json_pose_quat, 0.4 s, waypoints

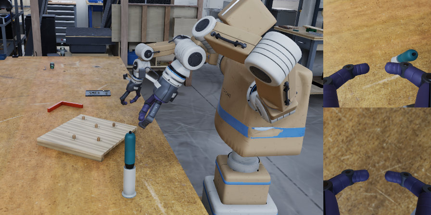R 480 -501 812, 27 -23 -93, -72 -70 -3, 23, tips 0 -20 130, 0 19 130. L 428 321 1058, 53 0 -85, 0 -100 0, 23, tips 0 20 130, 0 -19 131. Base. Camera 439 1202 1440, -7 -93 -35, -100 6 5
{"right": {"position": [0.480, -0.501, 0.812], "rotation": [0.055, 0.905, -0.385, 0.173], "gripper": 0.023, "thumb": [0.000, -0.020, 0.130], "index": [0.000, 0.019, 0.130]}, "left": {"position": [0.428, 0.321, 1.058], "rotation": [0.001, 0.961, 0.001, 0.277], "gripper": 0.023, "thumb": [0.000, 0.020, 0.130], "index": [0.000, -0.019, 0.131]}, "base": [0.000, 0.000, 0.000]}

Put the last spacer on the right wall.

{"right": {"position": [0.444, -0.561, 0.790], "rotation": [0.071, 0.893, -0.415, 0.159], "thumb": [0.000, -0.021, 0.130]}, "left": {"position": [0.428, 0.322, 1.057], "rotation": [0.001, 0.961, 0.001, 0.276]}, "base": [0.000, -0.002, 0.000]}
